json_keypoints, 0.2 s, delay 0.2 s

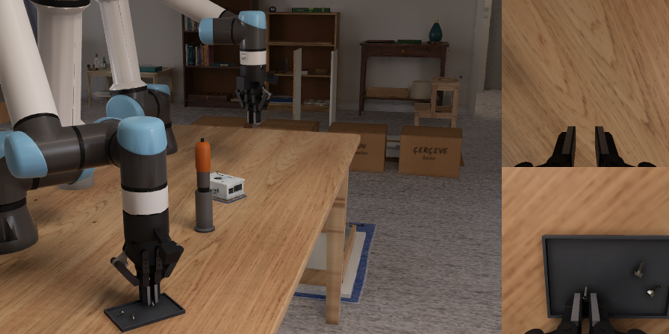R 485 -604 28, -1 1 -100, -66 -75 0, 6. L 446 260 171, 1 0 -100, 87 -50 1, 18. Camera 910 -1527 524, -25 93 -27, 97 26 0
{"right": {"points": [485.7, -604.9, 148.4, 493.5, -593.9, 28.5, 476.6, -613.3, 28.4]}, "left": {"points": [445.3, 259.0, 291.1, 462.8, 250.1, 171.2, 429.9, 269.0, 171.0]}}

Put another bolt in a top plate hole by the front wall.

{"right": {"points": [487.3, -600.5, 159.5, 493.7, -590.5, 39.5, 478.4, -608.1, 39.5]}, "left": {"points": [445.4, 258.9, 291.1, 462.9, 250.0, 171.2, 430.0, 268.9, 171.0]}}
